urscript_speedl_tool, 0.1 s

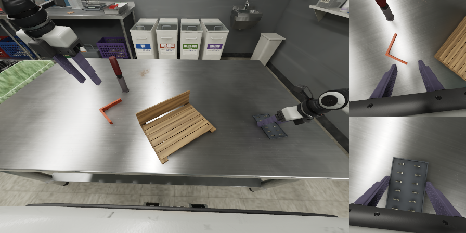R 489 488 354, -5 94 33, 99 0 15, 96. L -316 249 377, 5 98 20, 98 -1 -20, 56. Base. Head 2 51. Camera 504, 0 78 63, 100 0 0

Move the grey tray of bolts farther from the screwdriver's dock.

speedl(in_tool([0.002, 0.001, 0.024, 0.00, 0.00, 0.00]), a=5) # right
rq_move(25) # right
speedl(in_tool([0.000, 0.000, 0.000, 0.00, 0.00, 0.00]), a=5) # left
rq_move(143) # left
set_base([0.000, 0.000, 0.00])
set_head([0.00, 0.00])
